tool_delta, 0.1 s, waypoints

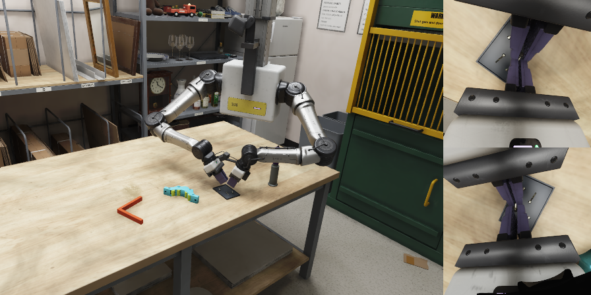R 62 781 1454, 62 75 -23, -35 0 -94, 6. L 103 787 1439, -37 92 15, 35 -1 94, 2. Base. Camera 834, 3 39 92, 100 -7 0

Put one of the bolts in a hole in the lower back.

R500500500500500501494 L501500500500500500515 B500500500
